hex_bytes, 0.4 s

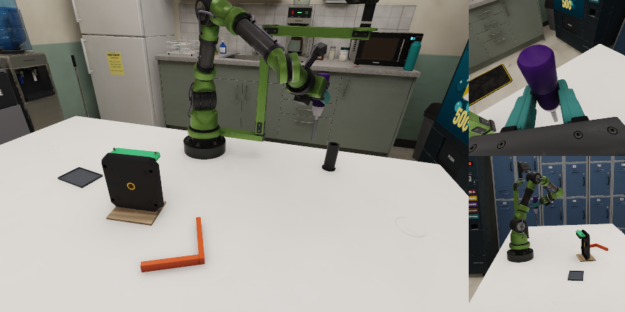R 253 188 740, 60 46 65, 74 -1 -68, 35. Camera 468, 1 47 89, 100 -3 0

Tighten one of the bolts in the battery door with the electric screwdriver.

6696D93B24BF7E99BBBAC
